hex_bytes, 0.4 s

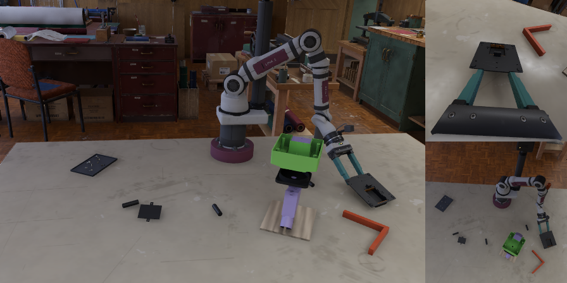R 501 633 1163, 39 62 -69, -87 0 -49, 56. Camera 674, 1 40 92, 100 -3 0

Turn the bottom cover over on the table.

6B08087CA8008008004B5
